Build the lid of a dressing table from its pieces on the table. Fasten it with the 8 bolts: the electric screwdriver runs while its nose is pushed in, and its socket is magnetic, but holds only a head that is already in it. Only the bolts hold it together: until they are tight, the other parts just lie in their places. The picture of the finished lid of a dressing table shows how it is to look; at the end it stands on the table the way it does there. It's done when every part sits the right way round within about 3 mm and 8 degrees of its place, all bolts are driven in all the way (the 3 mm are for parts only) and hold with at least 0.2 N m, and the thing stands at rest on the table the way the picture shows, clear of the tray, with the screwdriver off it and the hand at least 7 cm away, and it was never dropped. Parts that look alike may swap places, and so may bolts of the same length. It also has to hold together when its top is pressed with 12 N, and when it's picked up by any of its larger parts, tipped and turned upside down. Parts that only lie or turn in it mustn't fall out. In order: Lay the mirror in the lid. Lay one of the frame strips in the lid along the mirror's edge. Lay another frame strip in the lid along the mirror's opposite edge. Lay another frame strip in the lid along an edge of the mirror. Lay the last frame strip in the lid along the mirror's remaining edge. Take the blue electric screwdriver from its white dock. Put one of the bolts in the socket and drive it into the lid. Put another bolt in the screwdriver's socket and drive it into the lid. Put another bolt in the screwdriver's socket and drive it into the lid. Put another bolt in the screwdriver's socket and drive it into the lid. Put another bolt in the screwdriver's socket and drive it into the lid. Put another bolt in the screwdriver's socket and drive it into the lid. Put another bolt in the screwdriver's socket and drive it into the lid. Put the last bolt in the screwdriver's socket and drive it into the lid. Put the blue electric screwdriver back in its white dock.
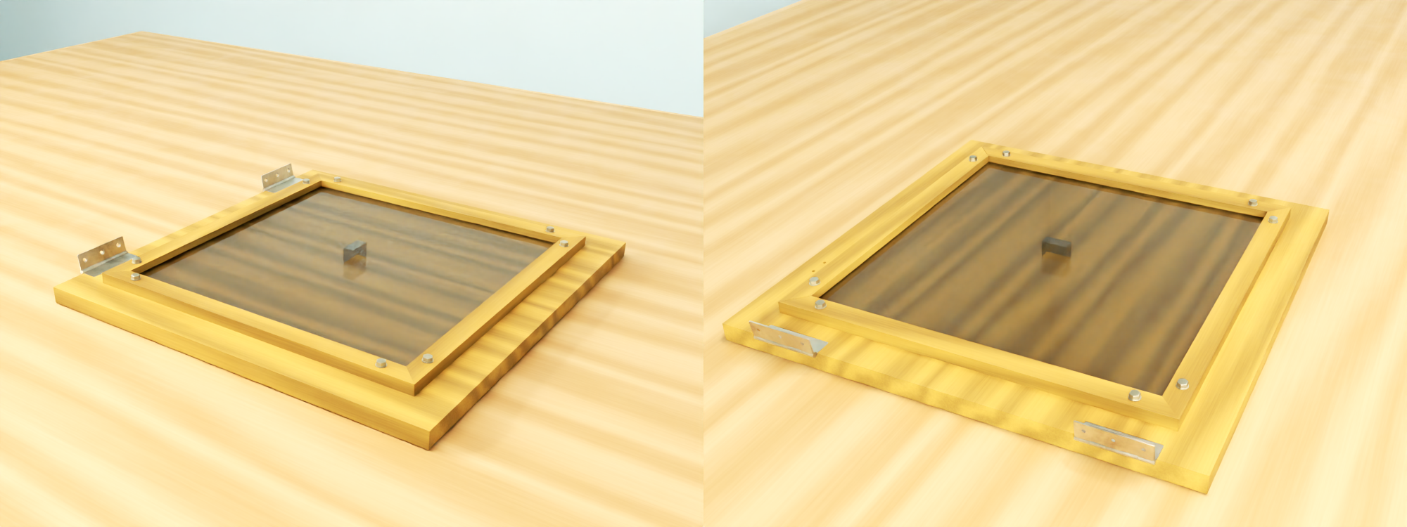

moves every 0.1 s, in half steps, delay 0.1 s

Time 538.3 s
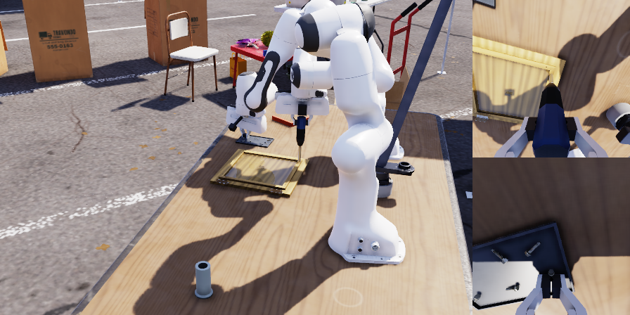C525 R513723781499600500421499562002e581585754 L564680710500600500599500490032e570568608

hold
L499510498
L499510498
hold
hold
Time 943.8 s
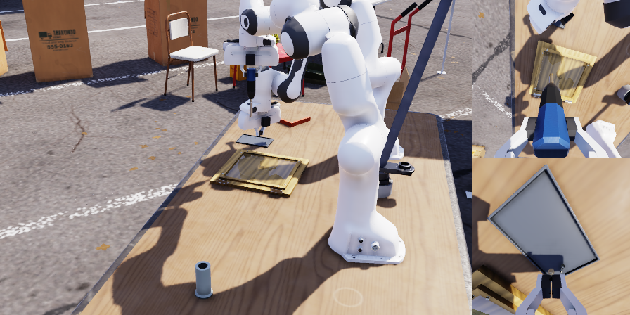C525 R528714766499600500590501543002e600576779 L517635718501600501599499490032e560571606

R500490504500570500500
R501488506500572500500
R500488504500572500500
R501488506502570499500
R502488506502570499500
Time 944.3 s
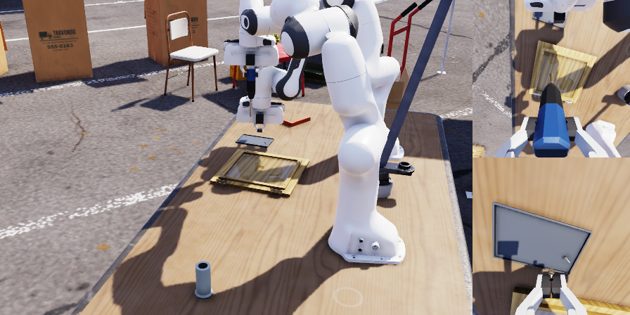C525 R528711768499600500598501478002e601573773 L517635718501600501599499490032e560571606

R502488506500572500500
R502488506500572500500
R502490506500572500500
R502488506500572500500
R502488506500572500500
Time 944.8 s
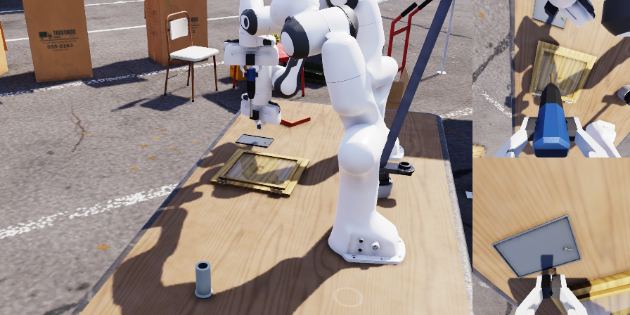C525 R528708769499600500563500422002e603570768 L517635718501600501599499490032e560571606

R502488506502572499500
R502488506502572499500
R502490506500570500500
R501488506500570500500
R502490506500572500500
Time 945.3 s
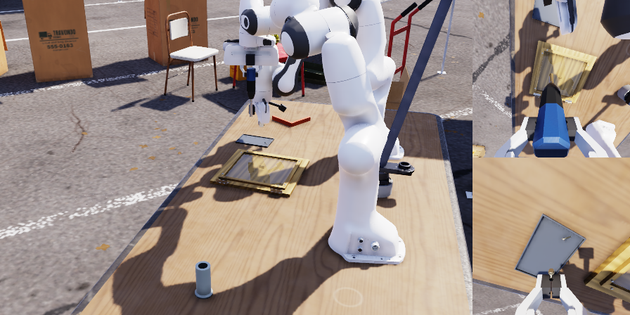C525 R529705771499600500501500400002e605568764 L517635718501600501599499490032e560571606

R502488506500572500500
R502488504499572498500
R498486496494570496500
R496486486486570493500
R494480470474562485500
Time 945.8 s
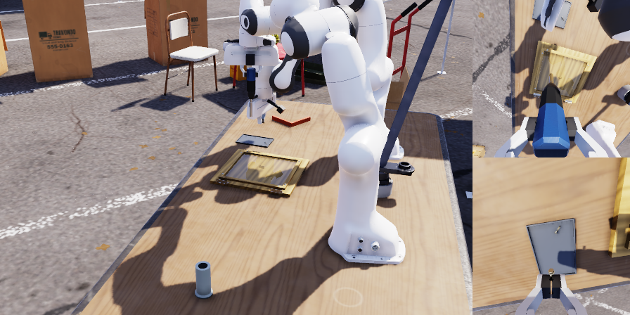C525 R529701770500600495439496421002e607567761 L517635718501600501599499490032e560571606

R490476456461554480500
R483472442448544477500
R481470432439536476500
R479468426436532478500
R481466426434532479500e480518539
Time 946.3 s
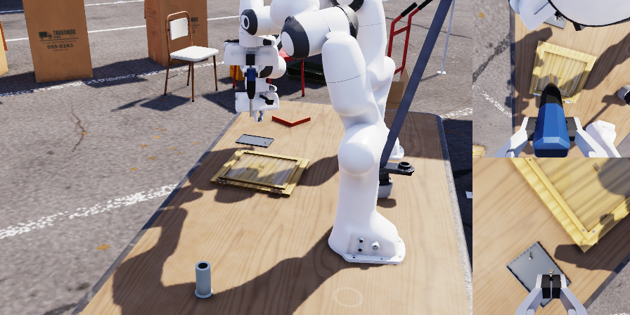C525 R525694755509586451411485457002e605568764 L517635718501600501599499490032e560571606

R480466424434532479500
R480466424432532479500
R480468424432530479500
R480468428432532479500
R481470432437530481500
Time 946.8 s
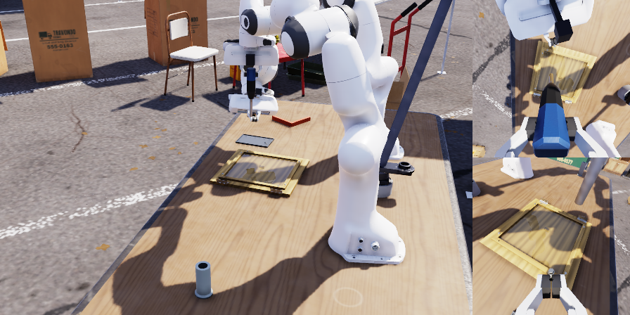C525 R520686735502543410401489493002e599574774 L517635718501600501599499490032e560571606

R484474437445528483500
R487484440459520487500
R492496442475512493500
R495502454488504498500
R499504468
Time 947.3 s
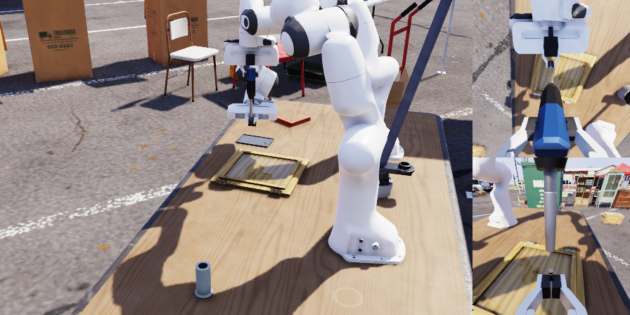C525 R517683720490514401401500510002e594580778 L517635718501600501599499490032e560571606

R499504483
hold
hold
R501500502500502500500
hold
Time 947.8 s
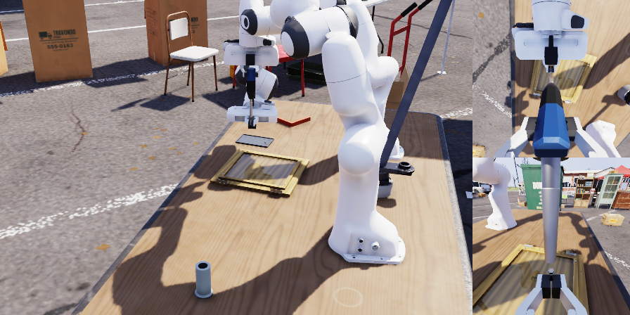C525 R517683718489514401401500511002e593580777 L517635718501600501599499490032e560571606

hold
hold
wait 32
L501504502
L502512504
L502516504
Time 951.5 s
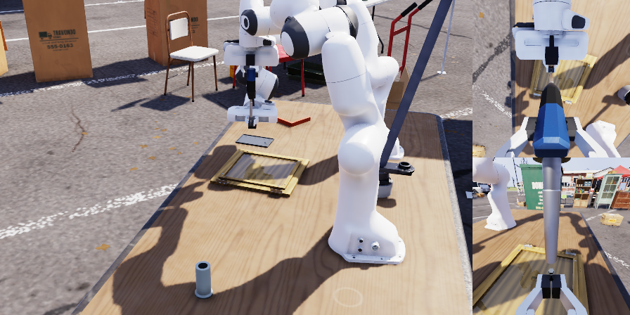C525 R517683718489514402401500511002e593580777 L517637718501600501599499490032e559571606

L500512500
R500498500 L497508499
L497504499
L499502498
L500502500
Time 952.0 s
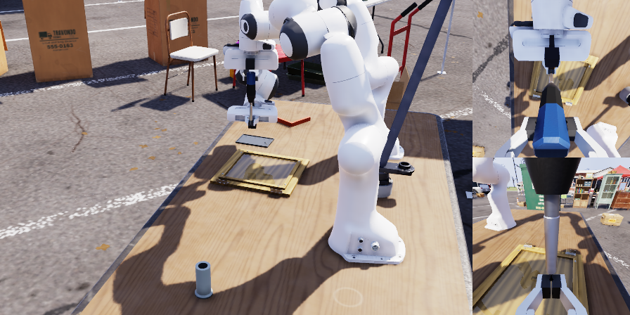C525 R517683718489514402401500511002e593580777 L516639718501600501599499490032e559572606

L500504500
L499508498
hold
hold
hold
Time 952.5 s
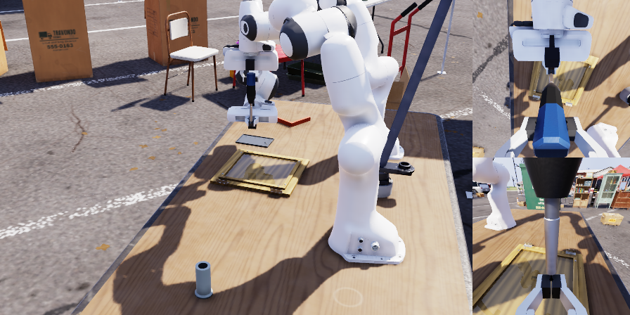C525 R517683718489514402401500511002e593580777 L516640718501600502599499490032e559572606

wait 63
L500506500
L500512500
L501518502
L501516502
L500512500
L500504500
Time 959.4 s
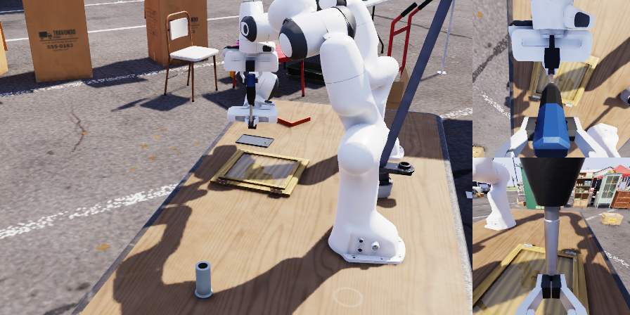C525 R517683718489514402401500511002e593580777 L517641719501600501599499490032e558572607

L498496501
L498494501
L498500501
hold
hold
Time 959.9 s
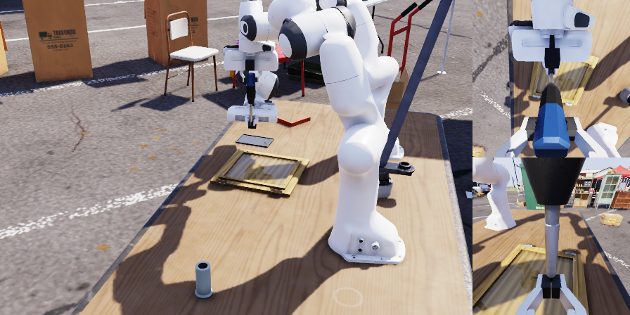C525 R517683718489514402401500511001e593580777 L516640719501600501599499490032e558572607

hold
hold
hold
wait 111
R500500500500500500514
R500500500500500500512
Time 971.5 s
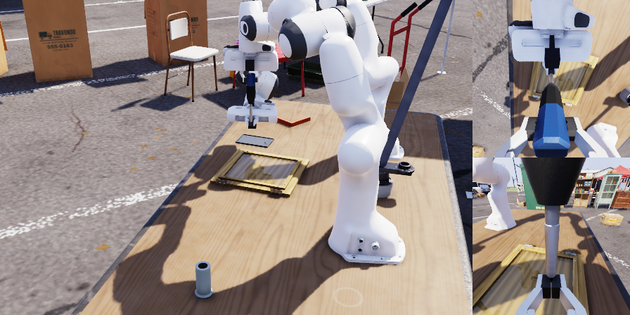C525 R517683718489514402401500511001e593580777 L516640719501600501599499490032e558572607

hold
hold
R500500500
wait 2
R500500511
R502498525503500501503 L500496500
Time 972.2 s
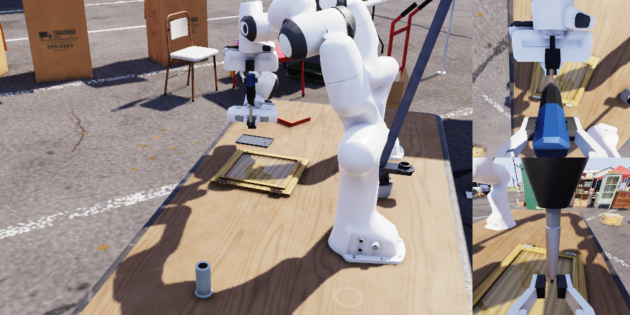C525 R517683718489514402401500511013e593580777 L516641719501600501599499490032e558572607

R507500545511496504500 L500488500
R512502558518490507500 L499480498
R519512568536482513497 L495476493
R521520569554474518500 L491482484
R523524568563468520500 L481502467
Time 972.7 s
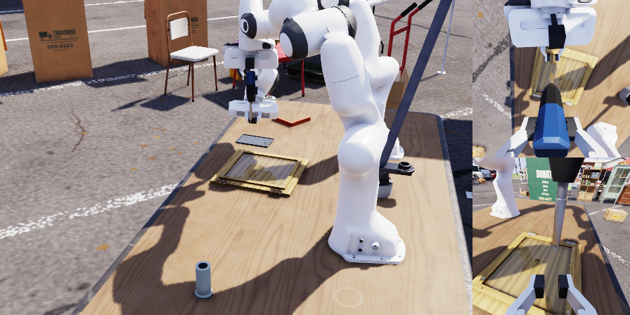C525 R520684732496532405400492501014e599575774 L516637718501600501599499490032e559571606

R525526568566466521500 L471526449
R526526569568466521500 L462544433
R525528568569466523500 L460552428
R525528572569466523500 L459556426
R526526574569466523500 L460556424
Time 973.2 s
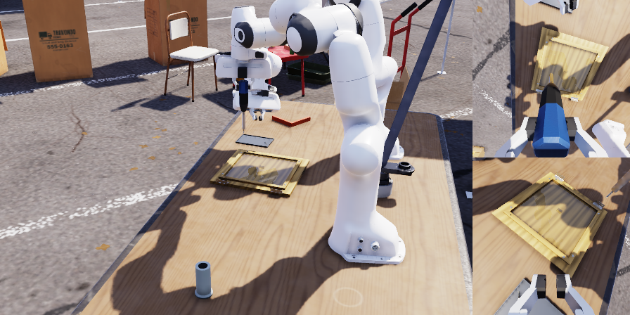C525 R526691750509579440408482464012e607567764 L507647703501600501599499490032e563567599

R527524571567462523500 L461554425
R526522565562458523500 L460552428
R519520555551448522500 L458552429
R513518540541438519500 L460550432
R509516525526430515500 L468552446e481504486
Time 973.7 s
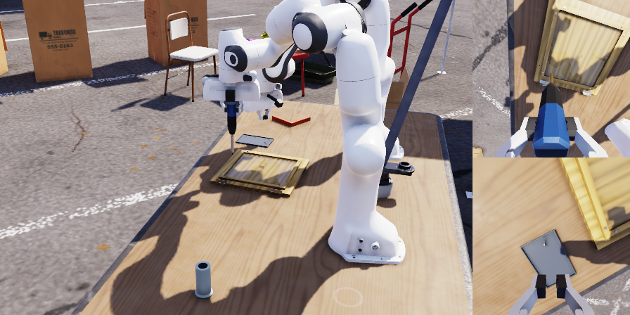C525 R532697767503599489434494425012e612565758 L497661684501600501599500490032e564566594

R505514511516426511500 L480550465
R502512504507426506500 L493540483
R501512497501426502500 L495526493
R499508498500424500500 L499520498
R498508496500424500500 L500516500
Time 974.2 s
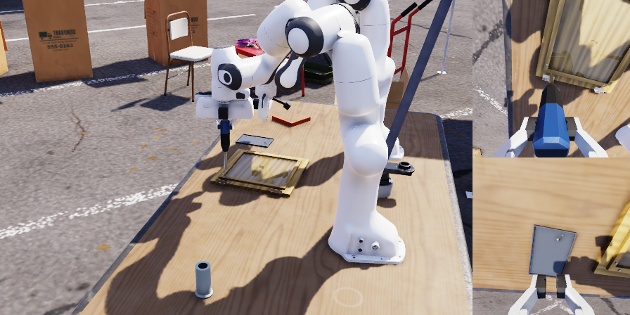C525 R533700769499600499496499400012e611565760 L493672677501600501600500490032e559568593

R498508496500426500500 L500512500
R500512496500426500500 L499508498
R501512497500426500500 L499504498
R501510497500426500500 L500500500
R501508497500426500500e497504519
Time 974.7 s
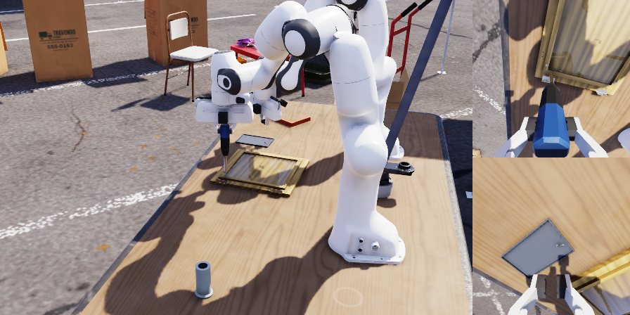C525 R533703769500600500561500421012e609566762 L493675677501600501600500490032e557568594

R502510495500426500500
R501512497500426500500
R501510497498426501500
R501510497498426501500
R500510496500426500500
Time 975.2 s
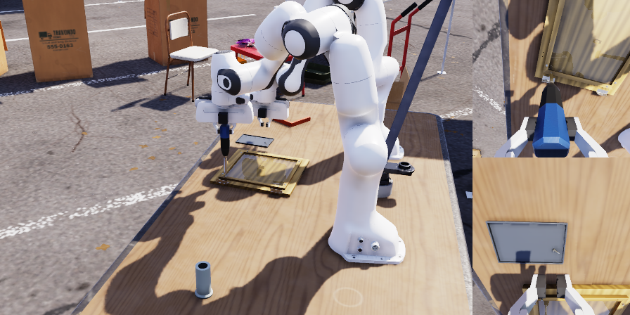C525 R533705768500600500598500478012e608568767 L493675677501600501600500490032e557568594

R500510496500426500500
R500510496500428500500
R500514496500440500500
R500522496500454500500
R500526500500476500500
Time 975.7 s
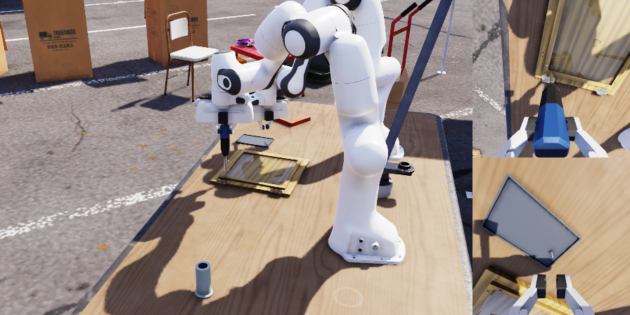C525 R533709766500600500592500540012e605570772 L493675677501600501600500490032e557568594

R500526500498492501500
R499516498
R502508499500500500500
hold
hold
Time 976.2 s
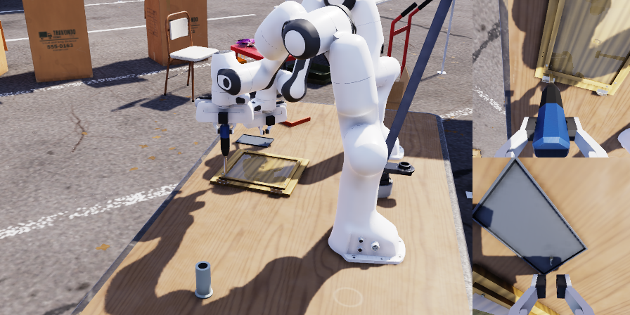C525 R533713766500600500588500547012e602573774 L493675677501600501600500490032e557568594

hold
hold
hold
hold
hold
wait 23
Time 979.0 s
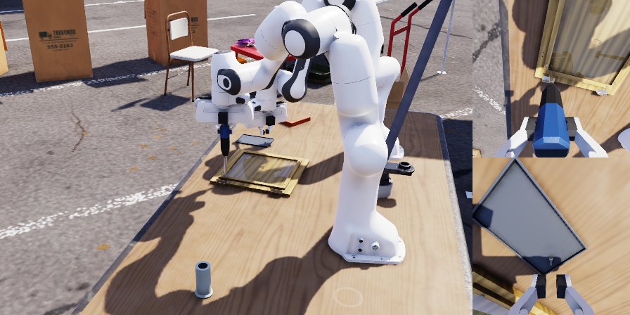C525 R533713766500600500588500547012e602573774 L493675677501600501600500490032e557568594

hold
hold
hold
hold
hold
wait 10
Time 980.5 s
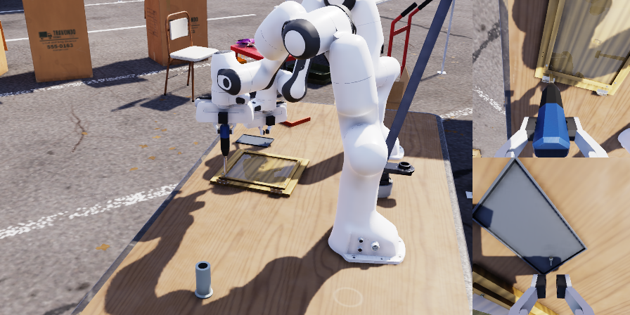C525 R533713766500600500588500547012e602573774 L493675677501600501600500490032e557568594

hold
hold
hold
hold
hold
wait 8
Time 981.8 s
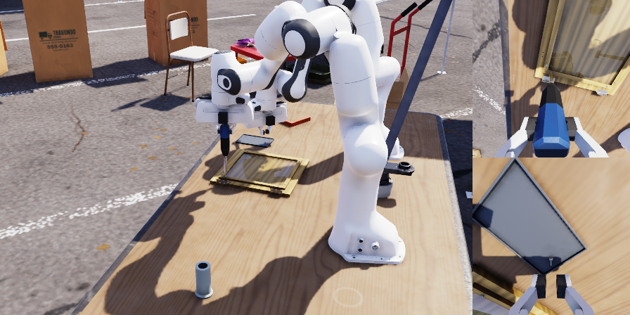C525 R533713766500600500588500547012e602573774 L493675677501600501600500490032e557568594

hold
hold
hold
hold
hold
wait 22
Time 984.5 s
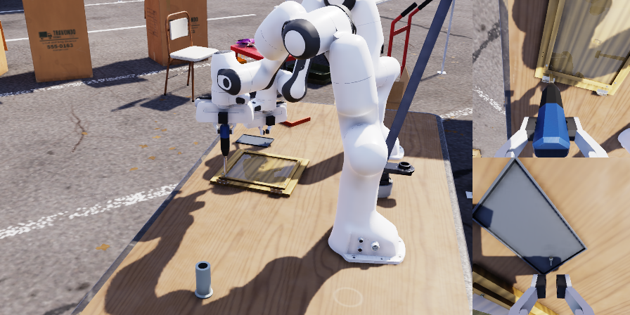C525 R533713766500600500588500547012e602573774 L493675677501600501600500490032e557568594

hold
hold
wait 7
R500506500
R499518498 L501498502
R501528497500502500500
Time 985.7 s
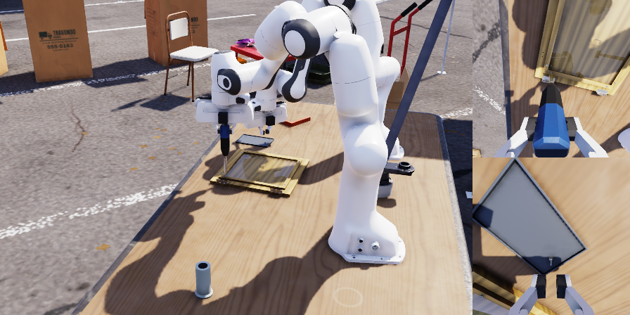C525 R533714766500600500588500547012e601573775 L493675677501600501600500490032e557568594

R502530499 L499500503
R500526500
R498522501 L499502503
R498516501 L499502503
R500512500 L500504500
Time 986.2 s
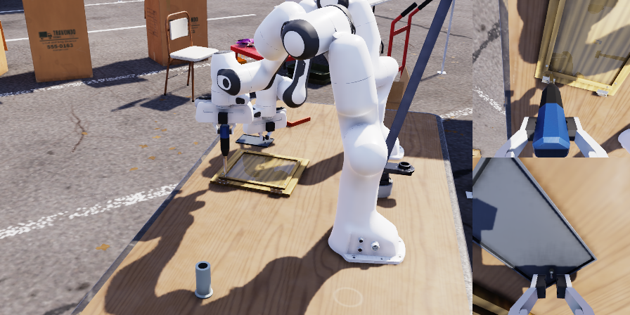C525 R533721766500600500589500546012e596578777 L492676677501600501600500490032e557569594

R500508500 L499506498
R499506498
R501506497
hold
R501502502
